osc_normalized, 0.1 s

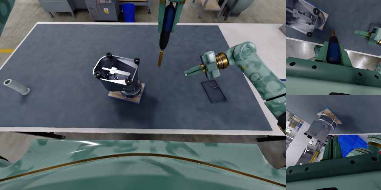R 470 -206 935, -9 86 -51, -63 -44 -63, 3. L 460 -62 1160, 0 0 -100, 1 -100 0, 28. Base. Head 1 62. Camera 132 1 1350, 46 1 -89, 2 -100 0

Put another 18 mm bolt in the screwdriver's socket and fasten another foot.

[0.015, 0.093, 0.032, 0.084, 0.200, -0.070, 1.00, 0.000, 0.000, 0.000, 0.000, 0.000, 0.000, 0.68, 0.000, 0.000, 0.000, 0.000, 0.000]
